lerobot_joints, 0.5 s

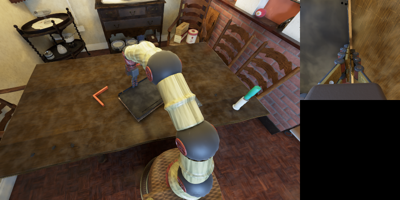R joints -13 24 32 64 0 59 -105, 699 153 821, 1 1 -100, 89 46 1, 0. Torso joints 43. Base. Camera 50 177 1524, 56 -13 -82, -22 -97 0
{"j1.pos": -12.7, "j2.pos": 23.6, "j3.pos": 31.8, "j4.pos": 64.3, "j5.pos": 0.4, "j6.pos": 59.2, "j7.pos": -104.6, "grip.pos": 0, "t1.pos": 43.3, "forward.pos": 0.0, "left.pos": 0.0, "turn_left.pos": 0.0}

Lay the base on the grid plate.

{"j1.pos": -12.7, "j2.pos": 23.7, "j3.pos": 31.9, "j4.pos": 64.4, "j5.pos": 0.1, "j6.pos": 59.4, "j7.pos": -104.6, "grip.pos": 0, "t1.pos": 43.3, "forward.pos": 0.0, "left.pos": -0.1, "turn_left.pos": 0.0}
